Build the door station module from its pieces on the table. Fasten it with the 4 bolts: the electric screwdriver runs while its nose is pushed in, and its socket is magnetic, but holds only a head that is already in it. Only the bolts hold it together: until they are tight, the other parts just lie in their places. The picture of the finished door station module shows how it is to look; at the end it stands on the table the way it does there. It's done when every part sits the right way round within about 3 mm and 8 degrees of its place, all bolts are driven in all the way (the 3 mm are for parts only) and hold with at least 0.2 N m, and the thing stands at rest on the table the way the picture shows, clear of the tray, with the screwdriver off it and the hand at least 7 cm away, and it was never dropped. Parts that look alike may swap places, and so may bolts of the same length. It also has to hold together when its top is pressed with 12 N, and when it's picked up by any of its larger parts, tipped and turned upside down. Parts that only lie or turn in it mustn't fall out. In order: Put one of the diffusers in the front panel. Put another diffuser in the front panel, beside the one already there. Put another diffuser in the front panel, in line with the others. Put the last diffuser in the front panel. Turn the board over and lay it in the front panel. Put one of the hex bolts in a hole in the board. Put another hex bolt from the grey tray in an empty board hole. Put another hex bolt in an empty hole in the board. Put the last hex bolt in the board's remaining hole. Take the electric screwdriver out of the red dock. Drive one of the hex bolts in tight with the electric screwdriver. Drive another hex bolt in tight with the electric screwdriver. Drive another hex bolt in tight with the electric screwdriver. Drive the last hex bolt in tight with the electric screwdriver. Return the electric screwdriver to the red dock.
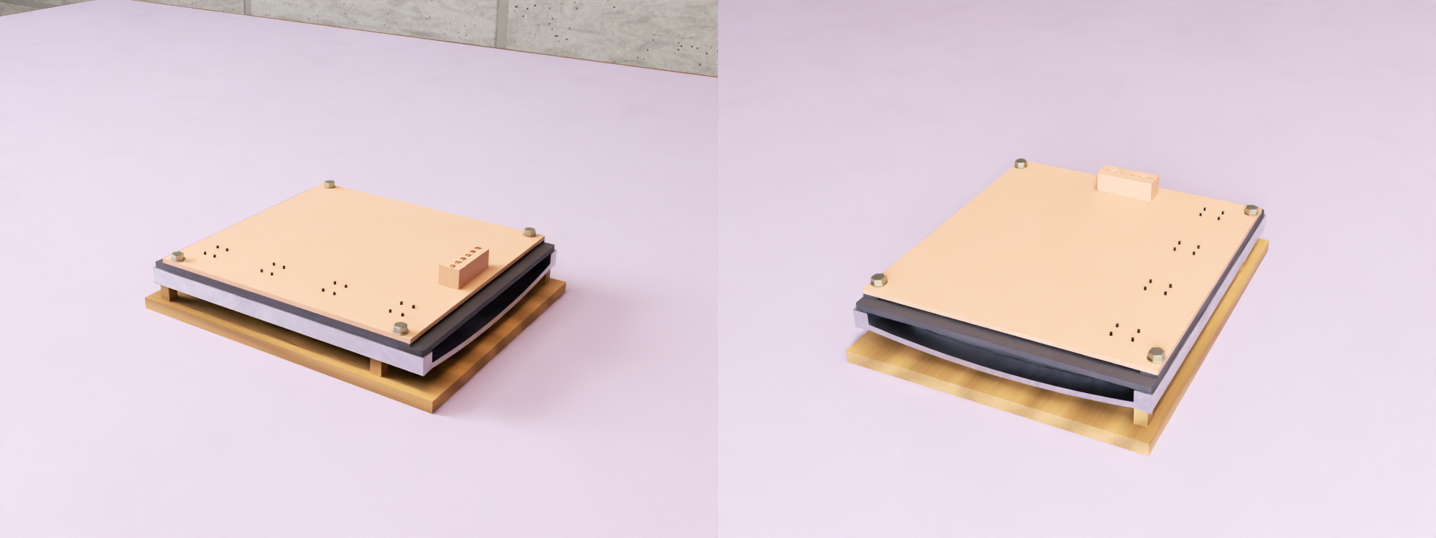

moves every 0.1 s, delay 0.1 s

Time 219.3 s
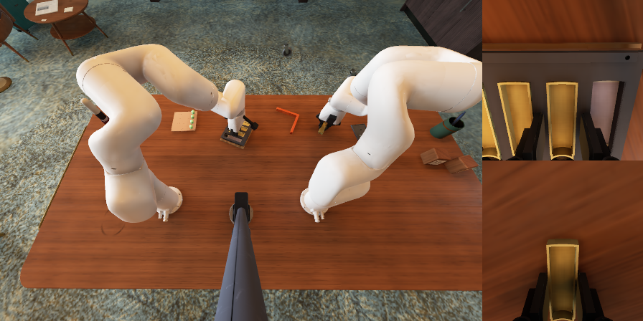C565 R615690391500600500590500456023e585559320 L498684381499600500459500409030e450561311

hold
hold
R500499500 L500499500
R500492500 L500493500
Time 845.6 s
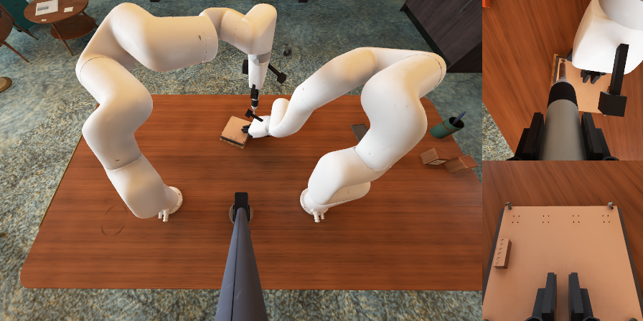C565 R508682382430564532541500591010e575558317 L519633394499600500472499404031e445561317

hold
hold
hold
hold
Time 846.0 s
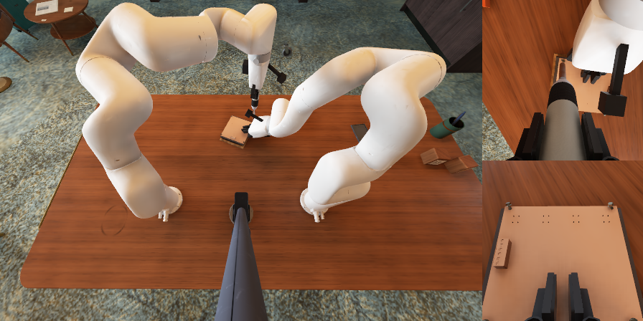C565 R508682382430564532541500591010e575558317 L519633394499600500472499404031e445561317

hold
hold
L490499501501500499500
L476500501502500497500
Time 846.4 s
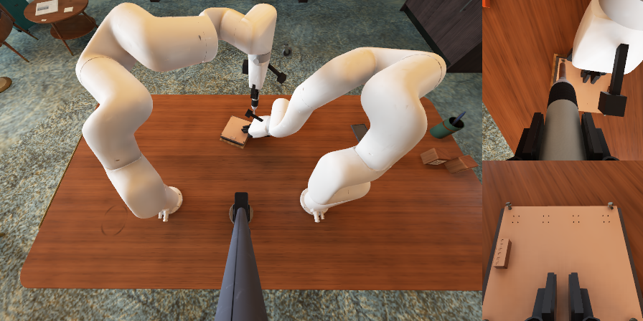C565 R508682382430564532541500591010e575558317 L519633394500600500472500404031e445561317

L462500503504500494500
L457501502505500491500
L455502501506500489500
L454502501506499488500
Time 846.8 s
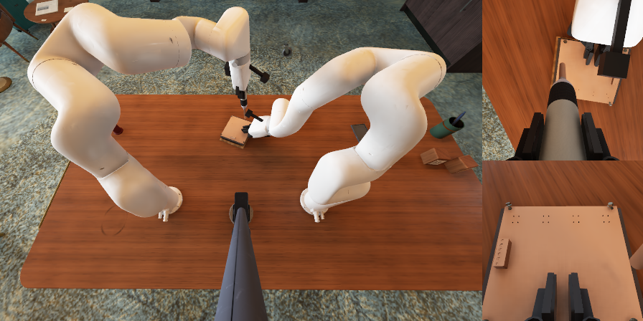C565 R508682382430564532541500591010e575558317 L503634395510599506472509404031e434556309

L453503502506499488500
L453504503506500488500
L458507502505500490500
L461510503505499493500e480500485
